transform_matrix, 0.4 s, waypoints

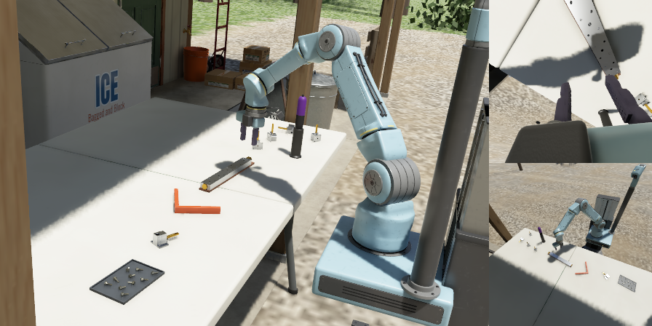R 531 -285 136, 0 0 -100, 86 -50 0, 48. Base. Camera -8 1356 720, 30 -88 -36, -93 -35 9
matrix: 0.505 0.863 -0.002 0.531 0.863 -0.505 0.002 -0.285 0.001 -0.003 -1.000 0.136; gripper: 0.048
base: 0.000 0.000 0.000

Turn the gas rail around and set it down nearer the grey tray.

matrix: 0.122 0.992 -0.002 0.579 0.992 -0.122 -0.001 -0.265 -0.001 -0.001 -1.000 0.049
